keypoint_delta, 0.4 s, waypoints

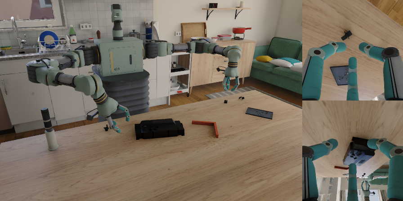R -150 512 873, 41 89 19, 5 -23 97, 64, tips 0 -40 147, 35 20 147, -35 20 147. L 520 520 1352, -1 100 0, 12 0 99, 29, tips 0 23 147, 20 -11 147, -20 -11 147. Base. Camera 625, 0 41 91, 100 1 0

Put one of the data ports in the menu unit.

R500500500500501496500499505t500500500i500500500m500500500 L489592507501501505501501496t500499500i499501500m501500500 B500500500
